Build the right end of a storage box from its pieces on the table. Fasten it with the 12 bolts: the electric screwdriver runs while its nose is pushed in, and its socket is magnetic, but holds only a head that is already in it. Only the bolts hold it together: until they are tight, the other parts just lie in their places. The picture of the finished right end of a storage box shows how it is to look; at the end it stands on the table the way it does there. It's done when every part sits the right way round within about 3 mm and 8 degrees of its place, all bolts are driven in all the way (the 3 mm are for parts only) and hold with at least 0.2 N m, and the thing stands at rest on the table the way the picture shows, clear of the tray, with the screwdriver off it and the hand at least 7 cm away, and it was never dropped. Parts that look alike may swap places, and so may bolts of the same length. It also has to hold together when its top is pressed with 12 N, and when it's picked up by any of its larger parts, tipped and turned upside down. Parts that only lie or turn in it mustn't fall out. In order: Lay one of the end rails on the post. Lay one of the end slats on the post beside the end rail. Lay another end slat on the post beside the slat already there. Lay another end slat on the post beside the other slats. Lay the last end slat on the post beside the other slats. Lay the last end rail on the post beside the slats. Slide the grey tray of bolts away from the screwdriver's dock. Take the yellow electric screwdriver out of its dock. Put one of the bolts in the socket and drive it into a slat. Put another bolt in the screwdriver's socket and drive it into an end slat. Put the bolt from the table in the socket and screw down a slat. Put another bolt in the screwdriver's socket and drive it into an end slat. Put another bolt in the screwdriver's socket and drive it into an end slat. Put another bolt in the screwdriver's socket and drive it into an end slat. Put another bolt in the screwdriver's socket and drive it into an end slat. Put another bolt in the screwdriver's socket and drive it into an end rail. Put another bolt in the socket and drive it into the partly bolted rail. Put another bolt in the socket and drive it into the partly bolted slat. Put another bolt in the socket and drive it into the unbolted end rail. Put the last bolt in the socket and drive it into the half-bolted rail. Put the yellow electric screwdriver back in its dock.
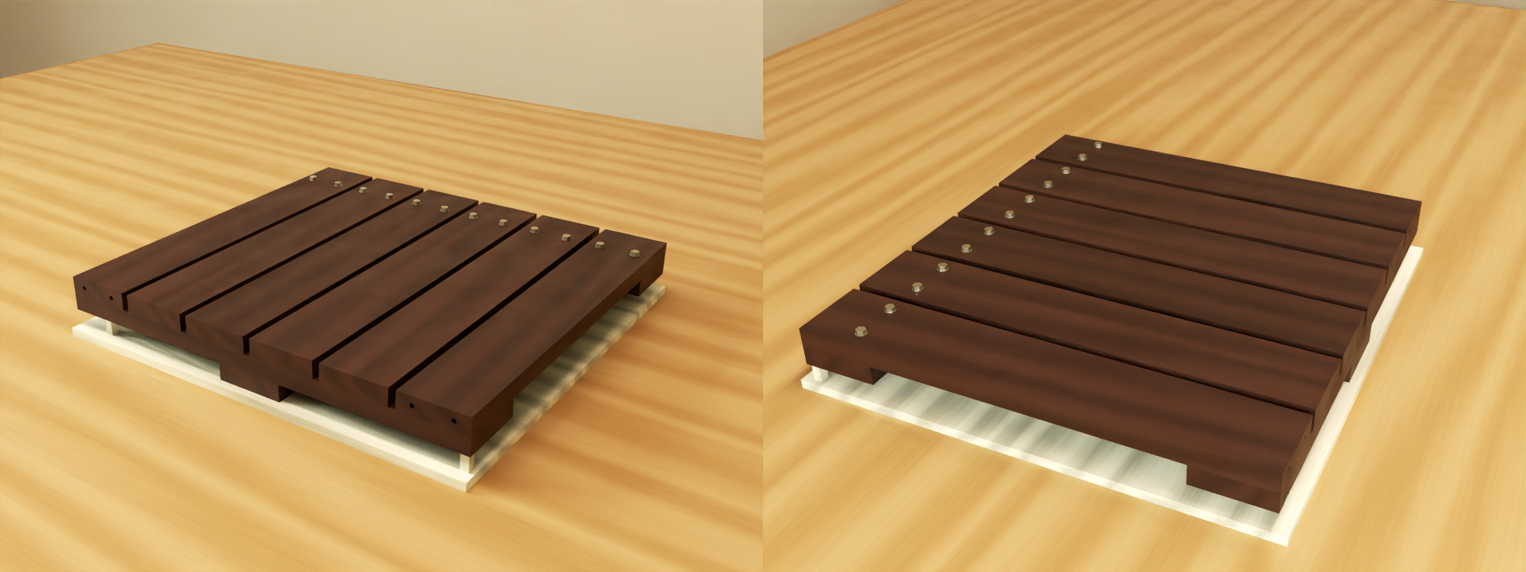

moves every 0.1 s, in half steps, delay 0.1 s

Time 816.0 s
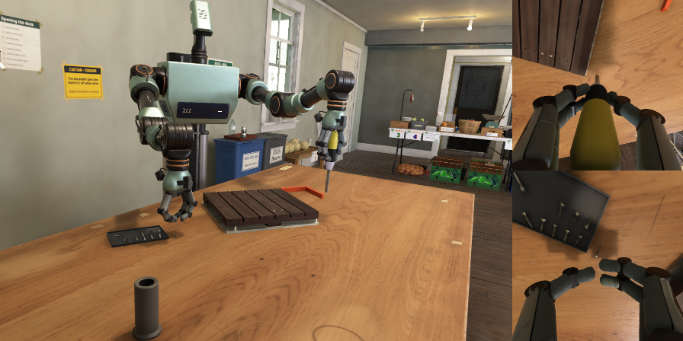C513 R449592488503600500551498586005t500488629i512510630m488510630e415538561 L566545540496600497583505556023t500521645i512481646m488480646e528512610

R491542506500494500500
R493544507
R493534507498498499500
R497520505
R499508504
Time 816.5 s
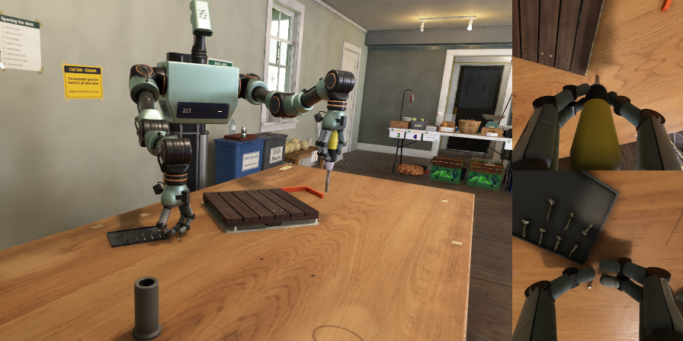C513 R448602489504600500549498587005t500488629i512510630m488510630e414540563 L566546540496600497583505556023t500521645i512481646m488480646e528512610

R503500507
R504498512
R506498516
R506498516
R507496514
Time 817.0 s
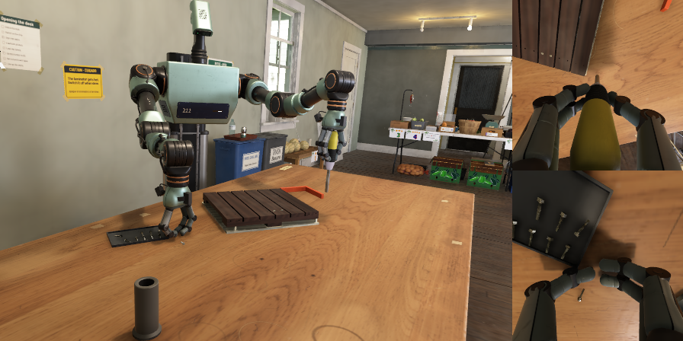C513 R450603491504600500549498587005t500488629i512510630m488510630e415542564 L566546540496600498583505556023t500521645i512481646m488480646e528512610

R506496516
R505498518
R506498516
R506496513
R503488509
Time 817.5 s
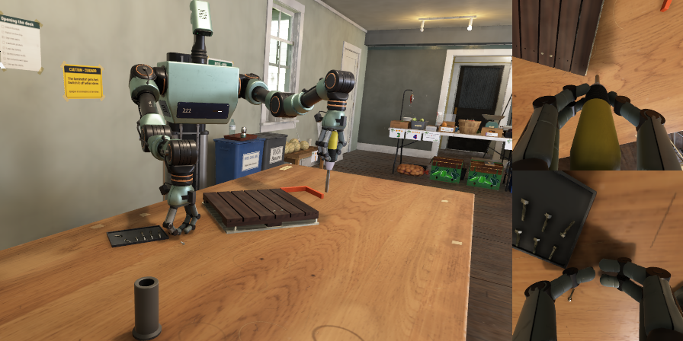C513 R451603494504600500549498587005t500488629i512510630m488510630e415545567 L566545540496600498583505556023t500521645i512481646m488480646e528512610

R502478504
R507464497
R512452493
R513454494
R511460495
